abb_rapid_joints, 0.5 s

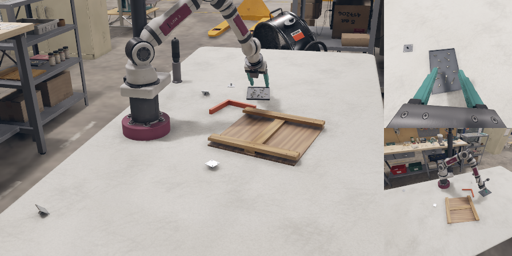R joints -42 49 98 74 30 53, 327 433 818, 4 62 -78, 100 -6 0, 52. Camera 624 -1317 1419, -30 86 -41, 95 31 -4
MoveAbsJ [-41.7,48.8,97.9,74.4,30.4,53.0], vmax, fine, tool0;
g_MoveTo 52.2;

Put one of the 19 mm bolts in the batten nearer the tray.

MoveAbsJ [-42.9,47.5,109.2,123.5,30.6,16.7], vmax, fine, tool0;
g_MoveTo 33.2;
